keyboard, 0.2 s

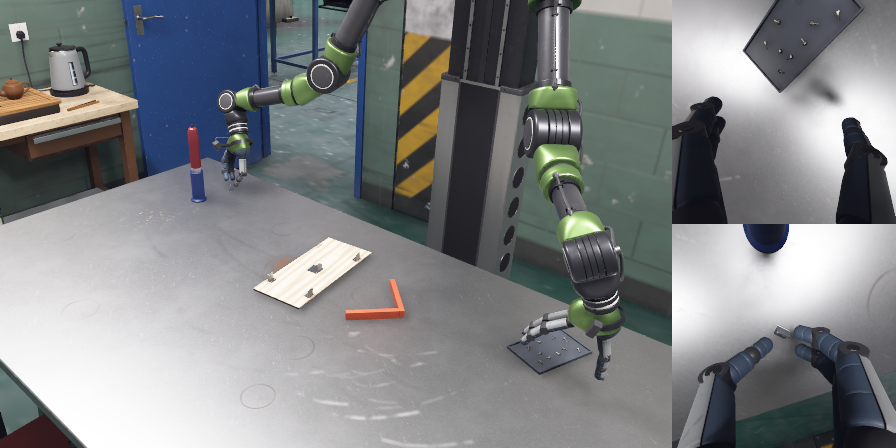R -313 797 1840, -21 98 -1, -60 -12 79, 24, tips 0 -21 146, 12 19 147, -12 19 147. L 441 756 942, -23 93 27, 88 32 -34, 126, tips 0 76 146, 12 -74 147, -12 -74 146. Base. Camera 836, 1 46 89, 100 -2 0

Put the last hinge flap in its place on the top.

R> x16 thumb 0 8 -5 index 0 -6 -3 middle 0 -6 -3
